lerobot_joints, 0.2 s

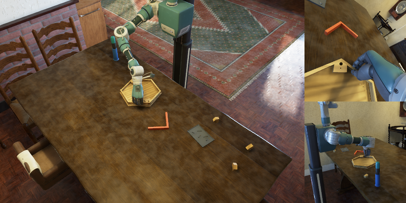R joints 74 4 -103 72 57 -40 37, 552 204 796, -2 0 -100, 66 75 -2, 0, tips 15 41 124, 20 54 124, 4 54 124, -12 52 121, -28 53 109. Torso joints 696. Base. Camera 1261 1110 2011, -46 -51 -72, -73 68 -2
{"j1.pos": 73.7, "j2.pos": 3.5, "j3.pos": -102.9, "j4.pos": 72.2, "j5.pos": 57.3, "j6.pos": -40.4, "j7.pos": 36.6, "grip.pos": 0, "thumb_x.pos": 14.9, "thumb_y.pos": 41.3, "thumb_z.pos": 123.7, "index_x.pos": 20.3, "index_y.pos": 53.6, "index_z.pos": 124.0, "middle_x.pos": 4.3, "middle_y.pos": 54.4, "middle_z.pos": 123.9, "ring_x.pos": -12.2, "ring_y.pos": 52.3, "ring_z.pos": 121.5, "little_x.pos": -27.5, "little_y.pos": 53.3, "little_z.pos": 109.3, "t1.pos": 696.1, "forward.pos": 0.0, "left.pos": 0.0, "turn_left.pos": 0.0}

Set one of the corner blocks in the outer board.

{"j1.pos": 73.2, "j2.pos": 4.2, "j3.pos": -102.8, "j4.pos": 73.2, "j5.pos": 55.3, "j6.pos": -39.8, "j7.pos": 38.1, "grip.pos": 0, "thumb_x.pos": 16.9, "thumb_y.pos": 53.9, "thumb_z.pos": 118.8, "index_x.pos": 20.3, "index_y.pos": 48.7, "index_z.pos": 122.6, "middle_x.pos": 4.4, "middle_y.pos": 52.3, "middle_z.pos": 123.1, "ring_x.pos": -11.9, "ring_y.pos": 50.7, "ring_z.pos": 120.8, "little_x.pos": -28.0, "little_y.pos": 53.8, "little_z.pos": 109.3, "t1.pos": 696.1, "forward.pos": 0.0, "left.pos": 0.0, "turn_left.pos": 0.0}
